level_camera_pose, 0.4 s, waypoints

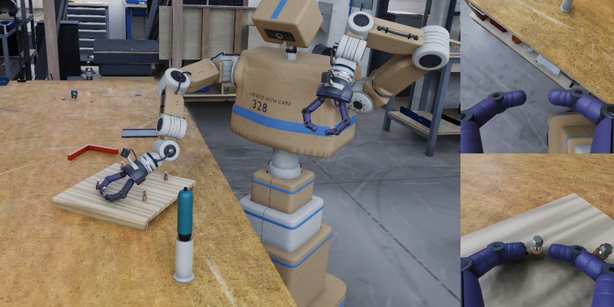R -343 644 1304, -74 48 -48, -55 0 84, 23, tips 0 -20 130, 0 19 130. L 248 383 1190, -32 85 -43, -81 0 59, 23, tips 0 20 130, 0 -19 131. Base. Camera 1440, 2 35 94, 100 -5 0
R414661576426548452445500584023t500500500i500500500 L562596547468585457419500559023t500500500i500500500 B500500500

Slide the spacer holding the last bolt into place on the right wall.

R414661576426548452445500584015t500504499i500496499
